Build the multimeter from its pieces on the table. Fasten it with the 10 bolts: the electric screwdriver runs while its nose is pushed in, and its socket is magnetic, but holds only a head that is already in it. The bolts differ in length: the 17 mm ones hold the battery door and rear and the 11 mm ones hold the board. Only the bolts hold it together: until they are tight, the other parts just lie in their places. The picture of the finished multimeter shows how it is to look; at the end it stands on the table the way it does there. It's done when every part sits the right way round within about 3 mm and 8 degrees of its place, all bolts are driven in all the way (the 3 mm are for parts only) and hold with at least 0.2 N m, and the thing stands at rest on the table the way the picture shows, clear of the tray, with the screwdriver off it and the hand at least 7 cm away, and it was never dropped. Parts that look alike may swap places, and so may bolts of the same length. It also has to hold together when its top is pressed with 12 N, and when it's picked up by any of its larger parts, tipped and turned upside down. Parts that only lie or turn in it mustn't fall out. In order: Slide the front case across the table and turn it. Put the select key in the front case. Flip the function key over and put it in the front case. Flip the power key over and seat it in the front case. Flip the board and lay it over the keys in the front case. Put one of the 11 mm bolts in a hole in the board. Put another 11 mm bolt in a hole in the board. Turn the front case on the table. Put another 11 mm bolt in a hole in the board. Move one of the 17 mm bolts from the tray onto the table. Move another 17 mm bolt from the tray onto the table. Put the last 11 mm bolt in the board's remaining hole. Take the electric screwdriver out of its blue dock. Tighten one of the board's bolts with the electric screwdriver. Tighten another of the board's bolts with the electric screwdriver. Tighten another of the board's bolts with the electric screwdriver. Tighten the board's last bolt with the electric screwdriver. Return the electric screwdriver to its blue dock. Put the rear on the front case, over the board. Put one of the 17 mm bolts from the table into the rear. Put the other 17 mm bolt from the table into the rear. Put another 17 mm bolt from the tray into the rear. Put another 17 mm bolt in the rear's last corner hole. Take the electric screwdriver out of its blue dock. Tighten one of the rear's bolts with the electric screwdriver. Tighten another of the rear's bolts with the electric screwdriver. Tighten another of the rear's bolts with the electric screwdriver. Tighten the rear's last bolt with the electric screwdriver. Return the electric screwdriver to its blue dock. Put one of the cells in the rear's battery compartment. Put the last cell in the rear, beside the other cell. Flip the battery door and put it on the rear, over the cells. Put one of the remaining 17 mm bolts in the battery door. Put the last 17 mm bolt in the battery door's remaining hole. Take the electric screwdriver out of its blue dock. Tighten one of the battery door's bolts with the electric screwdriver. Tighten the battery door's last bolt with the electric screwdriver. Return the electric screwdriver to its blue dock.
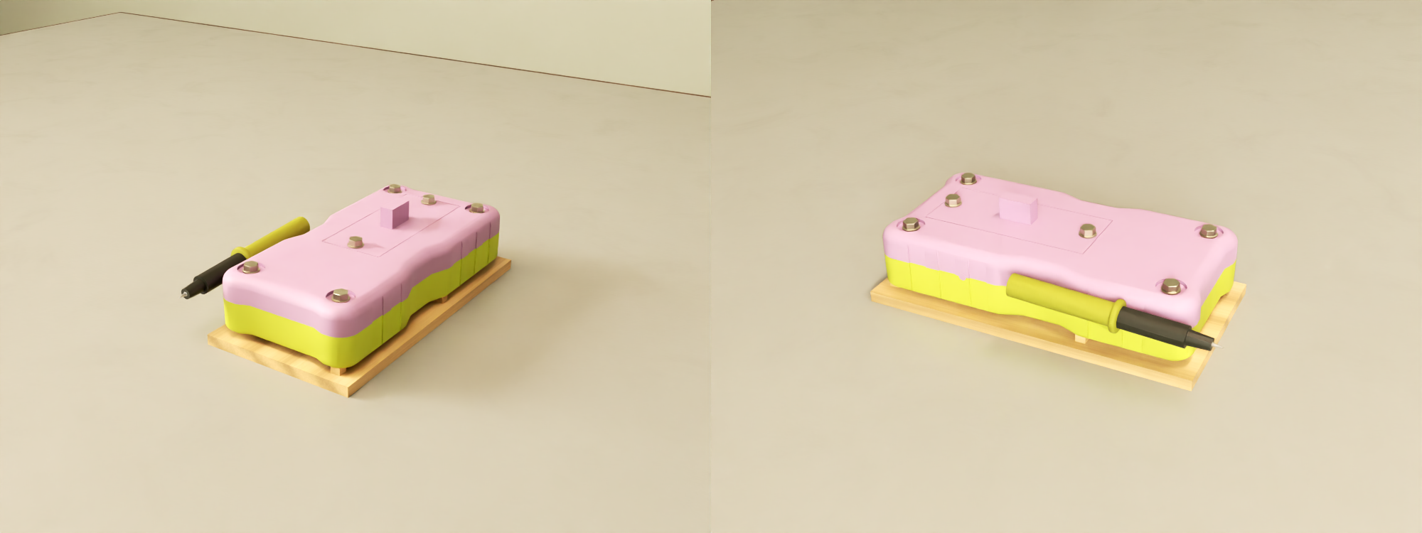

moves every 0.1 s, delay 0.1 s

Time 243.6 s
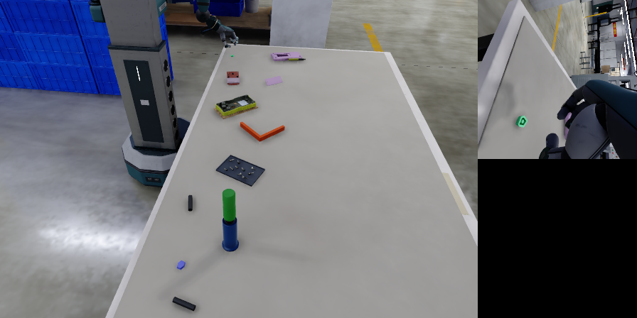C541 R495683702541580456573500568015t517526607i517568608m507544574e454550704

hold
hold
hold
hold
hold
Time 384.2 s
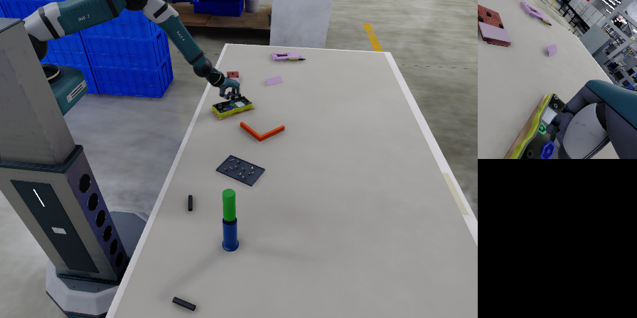C541 R493688565508600505588491546000t521544580i518548625m507544574e420567521

hold
R500502500
R500505499
R500506498
R499503497
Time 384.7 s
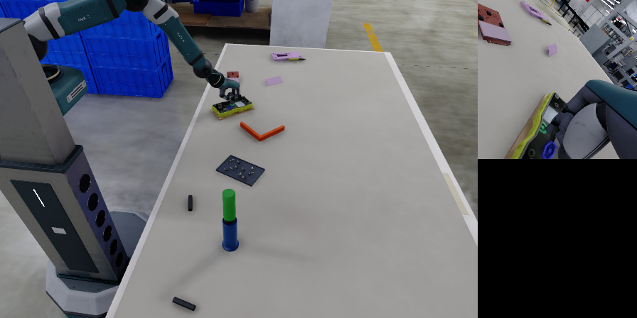C541 R493689564508600505588491546000t521544580i518548625m507544574e420567521

R498501497
R498500497
R498500497500500500500
R499500496
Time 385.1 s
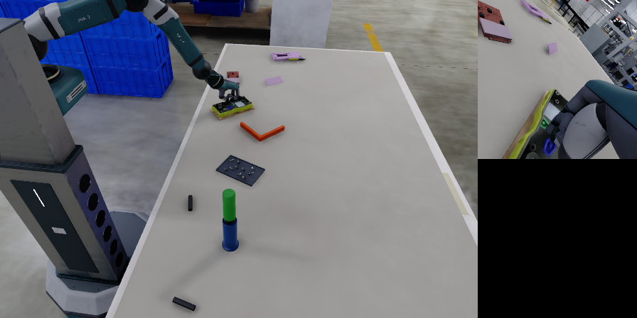C541 R493690563508600504588491546000t521544580i518548625m507544574e420568521

R499500496
R499500497500501500500
R498501496
R498502495
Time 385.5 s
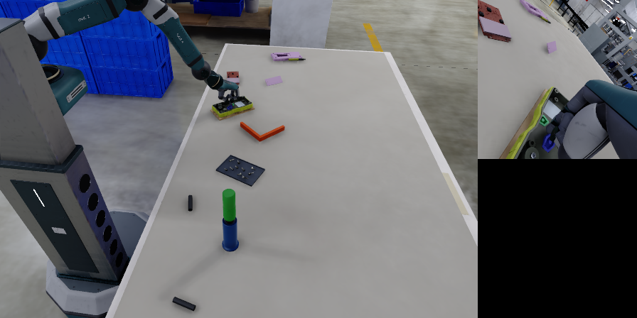C541 R492690562508600504589491546000t521544580i518548625m507544574e420567520

R497502494
R496502492500501500500i499499500
R497500492
R498496495
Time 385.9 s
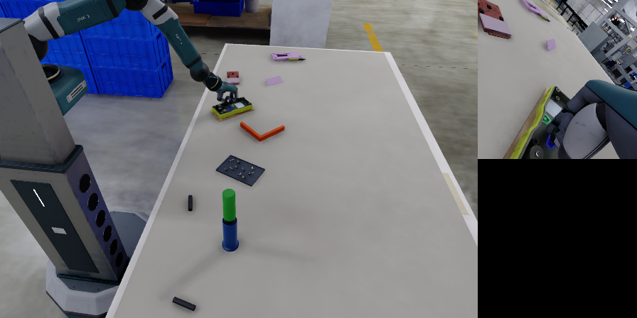C541 R491690559508600504589491545000t521544580i517548625m507544574e420566520

R501488497499500501500i500498499
R502481496498501504500
R504475496498501505500i500501500
R504475496497501506500
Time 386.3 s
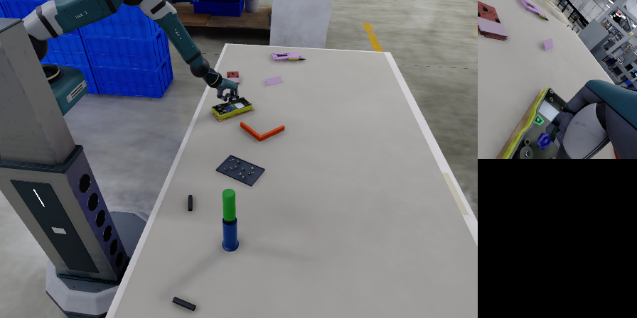C541 R491685557505600503590494544000t521544580i517546624m507544574e419562518

R503480497i500501501
R502489499499500502500
hold
R500500500
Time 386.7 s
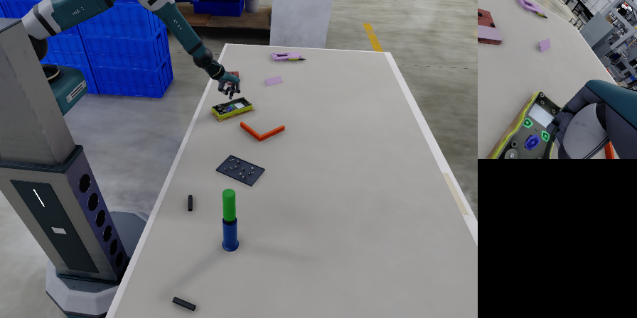C541 R492678556500600500590499544000t521544580i517548625m507544574e418556517

hold
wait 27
R500501500
R498509499501500498500
R495519497503500494500
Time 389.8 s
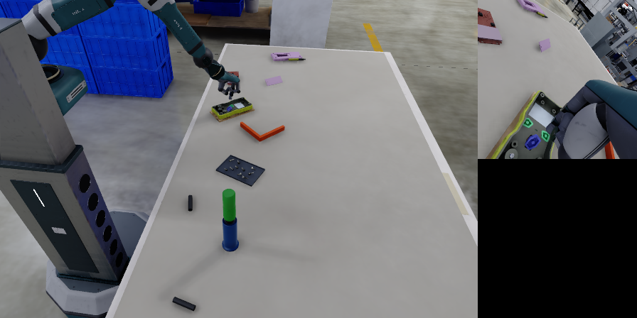C541 R492678556500600500590500544000t521544580i517548625m507544574e418556517

R494523497503500494500
R497521498502500496500
R499514499501500498500
hold
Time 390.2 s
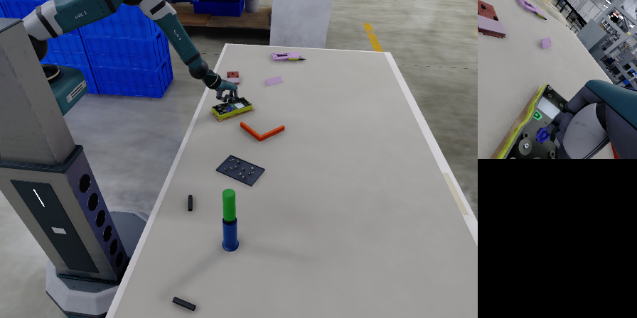C541 R490687556507600504590492543000t521544580i517548625m507544574e420562517

hold
hold
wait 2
R499502500
R498504500
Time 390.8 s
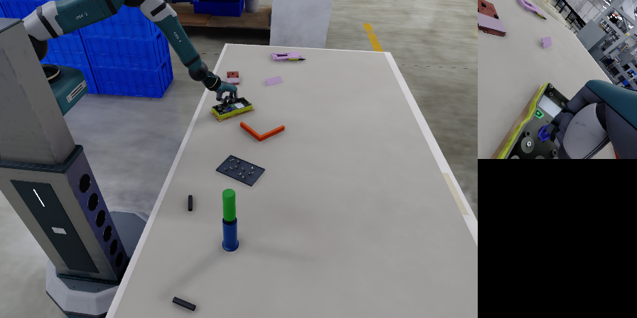C541 R490688556508600504590491543000t521544580i517548625m507544574e420563518

R498504500
R499503500
R500502500
hold
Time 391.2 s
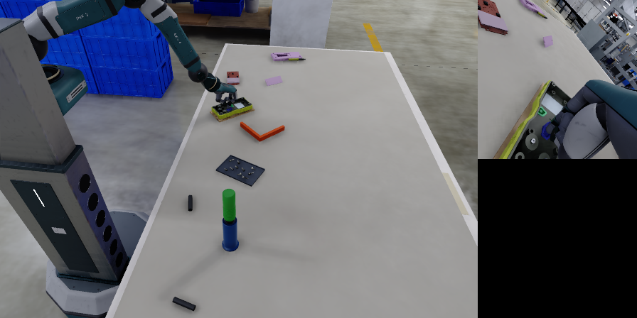C541 R490689556508600504590491543000t521544580i517548625m507544574e420564518

hold
R501501500
R500501501
hold
R498501500
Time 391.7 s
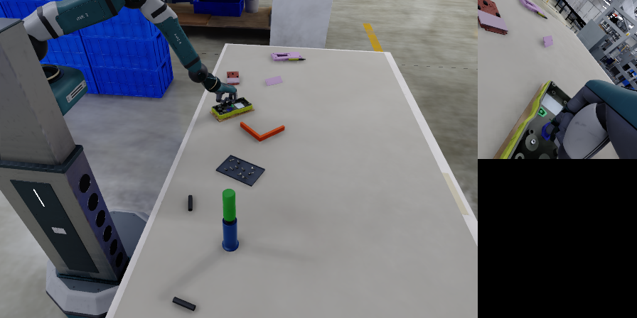C541 R490690556508600504590491543000t521544580i518547624m507544574e420564518

Ri499502500
R499500499
R500500498i500499500
R501500498i499501501
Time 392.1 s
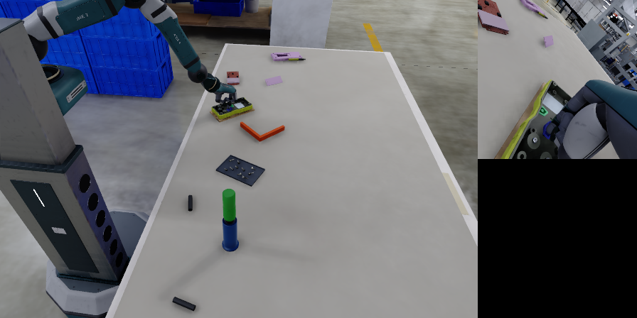C541 R489690555508600504590491543000t521544580i517548624m507544574e420564518

R502500499i500499500
R502500501i500501500
R502500502
R501500502
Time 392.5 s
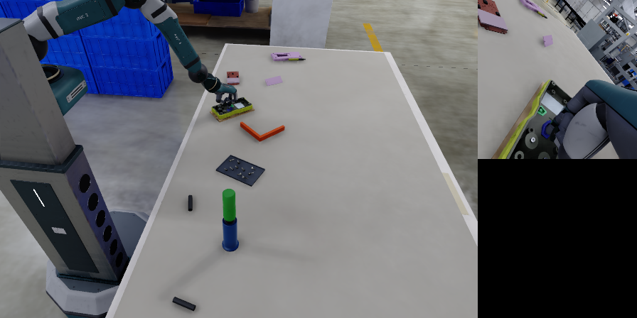C541 R490690555508600504590491543000t521544580i518546624m507544574e420564518

R500500502
R499500502i499503501
R498500501
R497500499
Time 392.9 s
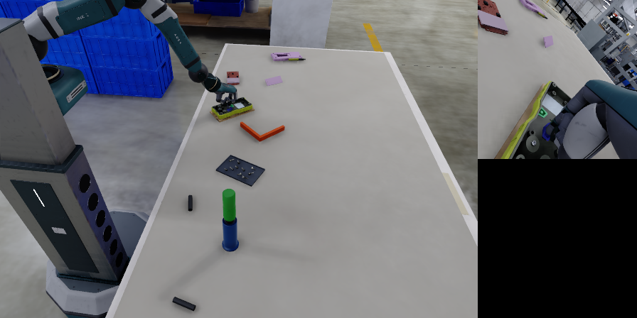C541 R490690556508600504590491543000t521544580i517546624m507544574e420564518

hold
R499500498
R499500497i500501500
R500500497
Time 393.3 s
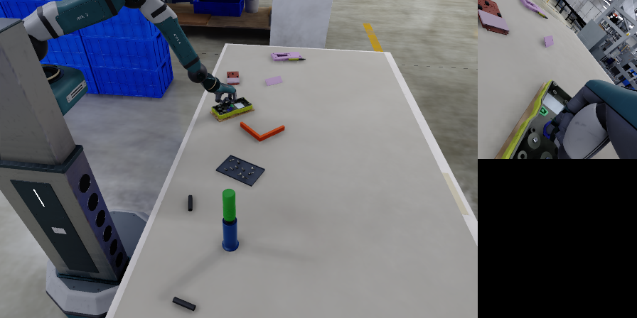C541 R489690555508600504590491543000t521544580i517547624m507544574e420564518

R501500499
R502502501i500502501
R502503502i500502501
R501502502
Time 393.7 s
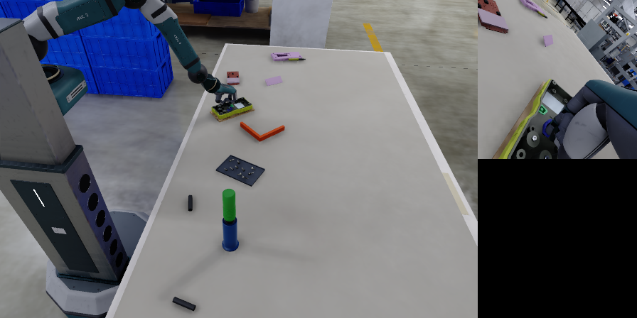C541 R490690555508600504590491543000t521544580i518546624m507544574e420564518

R500500501i499503501
R500496501
R501491500i499504501
R503483497499501503500
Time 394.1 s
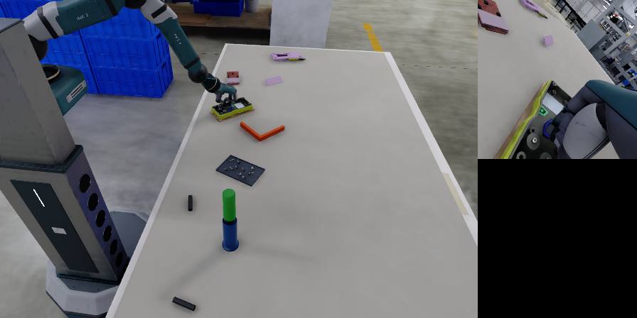C541 R490689556508600504590491543000t521544580i517548624m507544574e420564518

R504477495498501505500i500501500
R505474496497501506500
R504478497498501505500i500502501
R503487498i500502501
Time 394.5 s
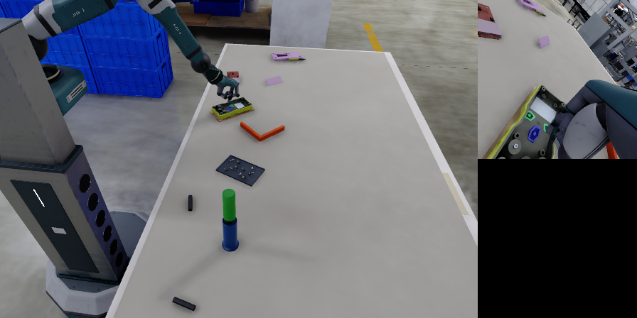C541 R491680554502600501591498542000t521544580i518546624m507544574e419558516

R501496499499500501500
hold
hold
hold
hold
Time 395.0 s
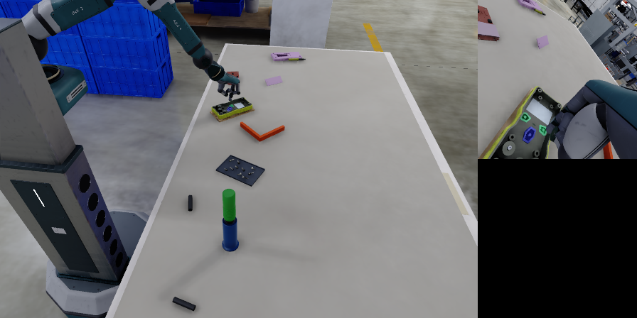C541 R491678554500600500591500542000t521544580i518548625m507544574e418556515

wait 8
R499503501501500499500
R497512504502499496500
R496521506503499494500
R496523505503499494500
R497519503
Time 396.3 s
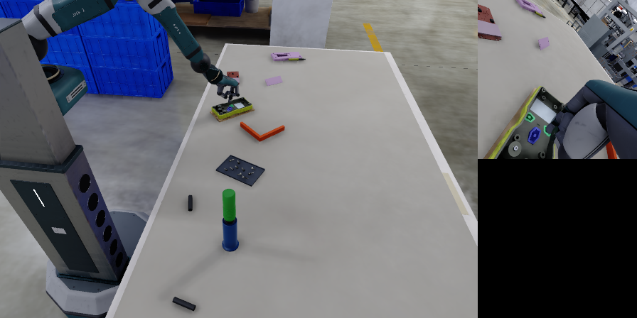C541 R491683555505600502590495543000t521544580i518548625m507544574e419559517

R499510501
R500503500500500499500
hold
hold
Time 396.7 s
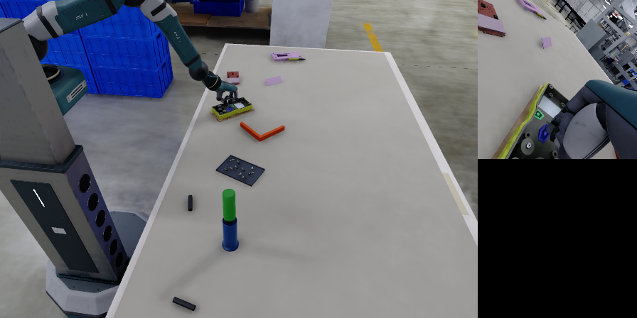C541 R490688556508600504590491543000t521544580i518548625m507544574e420563518

hold
R500501501
R500503501500500500500
R500504501
R500503500
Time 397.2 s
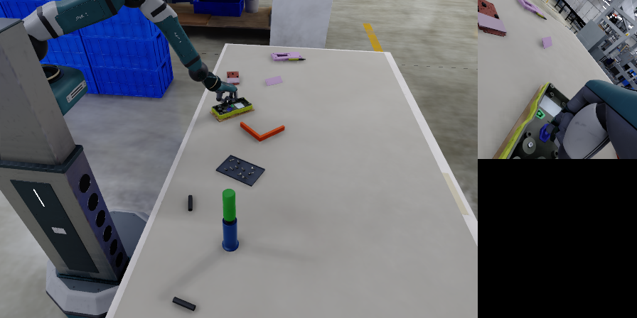C541 R490689556508600504590491543000t521544580i518548625m507544574e420563518

R500502499
R500502499
R499501499
hold
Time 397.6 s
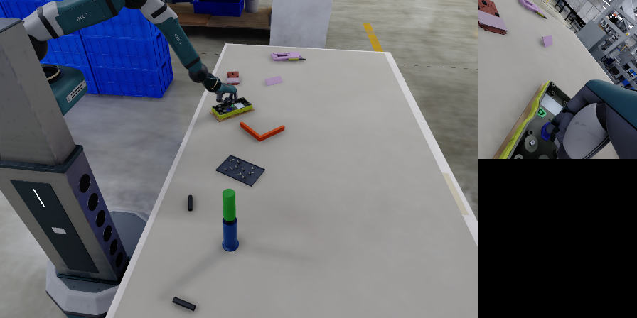C541 R490690556508600504590491543000t521544580i518548625m507544574e420564518

R498501499
hold
R499500499i499499500
R501501499
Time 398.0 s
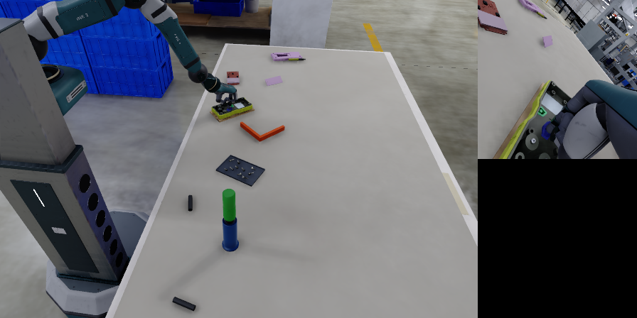C541 R490690555508600504590491543000t521544580i517549625m507544574e420564518

hold
R501500501i500499500
hold
R500500502
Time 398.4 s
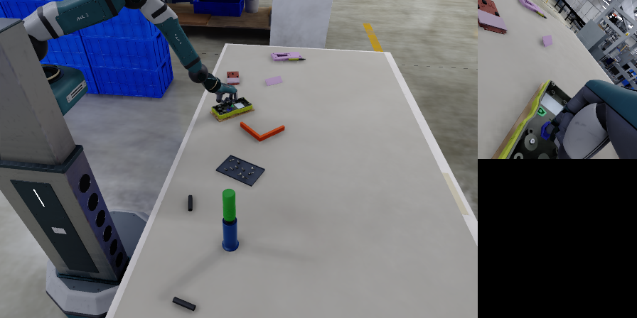C541 R490690556508600504590491543000t521544580i517548624m507544574e420564518

R499500502
R498500501
R498500500
R498500499
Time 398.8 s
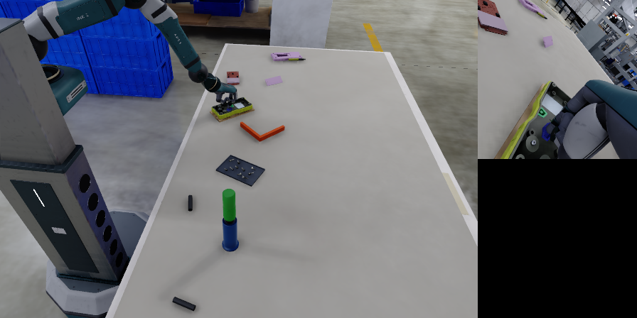C541 R490690556508600504590491543000t521544580i517548625m507544574e420564518

R498501498
R499501497
R500501497
R502501498i500497499
